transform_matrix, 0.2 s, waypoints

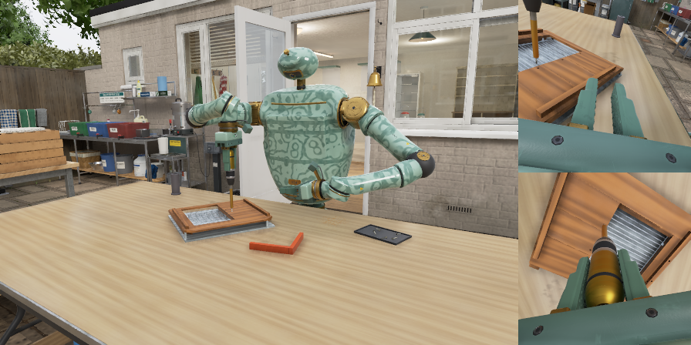R 511 -56 969, 0 0 -100, 98 18 0, 31. L 379 85 875, 0 -99 -14, -100 0 0, 18. Base. Camera 1456 730 1182, -80 -56 -19, -57 82 -2
right matrix: -0.181 0.983 0.001 0.511 0.983 0.181 0.003 -0.056 0.003 0.002 -1.000 0.969; gripper: 0.031
left matrix: -0.002 -1.000 -0.001 0.379 -0.139 0.001 -0.990 0.085 0.990 -0.002 -0.139 0.875; gripper: 0.018
base: 0.000 0.000 0.000

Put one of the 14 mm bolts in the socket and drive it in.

right matrix: -0.181 0.984 0.003 0.510 0.984 0.181 0.001 -0.056 0.000 0.003 -1.000 0.966; gripper: 0.018
left matrix: -0.003 -1.000 -0.001 0.378 -0.139 0.001 -0.990 0.085 0.990 -0.003 -0.139 0.875
